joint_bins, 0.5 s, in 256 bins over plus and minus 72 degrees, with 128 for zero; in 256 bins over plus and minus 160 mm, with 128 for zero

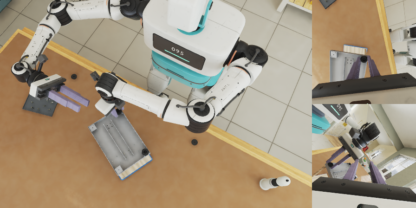R joints 57 66 -51 85 -15 76 -128, 471 -204 327, 1 100 0, 71 -1 70, 44. L joints 103 -10 -92 75 -77 89 -15, 393 -126 173, 0 0 -100, -99 16 0, 28. Torso joints 302. Base. Camera 624 176 1220, -30 -16 -94, -49 87 0

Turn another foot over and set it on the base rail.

128 128 128 128 128 128 128 87 128 128 128 128 128 128 128 50 128 128 128 128
